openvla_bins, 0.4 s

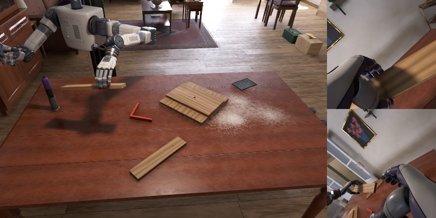R -760 -289 1197, 100 6 5, 1 58 -81, 86, tips 15 -4 124, 21 97 126, 3 97 125, -12 98 121, -27 94 107. L -290 -118 1101, -7 96 28, 18 -27 95, 56, tips 15 -13 124, 21 -83 125, 4 -83 125, -12 -83 122, -27 -79 109. Base. Camera 856, 0 -78 -62

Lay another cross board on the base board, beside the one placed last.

131 127 126 129 129 124 229 128 128 128 128 128 128 128 128 128 128 128 128 128 128 128 128 128 128 128 128 128 108 128 128 128 128 128 128 128 128 128 128 128 128 128 128 128 128 128 128
